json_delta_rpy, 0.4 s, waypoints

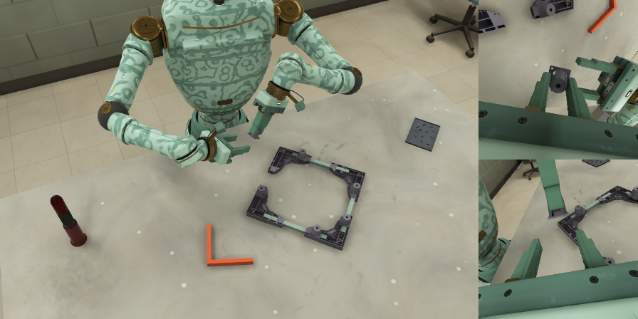R 502 -28 180, -38 81 -44, 90 43 1, 52. L 480 33 203, 26 -51 -82, 40 -72 57, 25. Base. Camera 1338 -238 1086, -64 16 -75, 24 97 0

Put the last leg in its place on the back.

{"right": {"position": {"x": -2.2, "y": -54.7, "z": 2.6}, "rotation": {"roll": -4.4, "pitch": -15.9, "yaw": 9.1}}, "left": {"position": {"x": 14.6, "y": 70.1, "z": -15.0}, "rotation": {"roll": 4.5, "pitch": 15.2, "yaw": 24.3}, "grip": 0.00}}
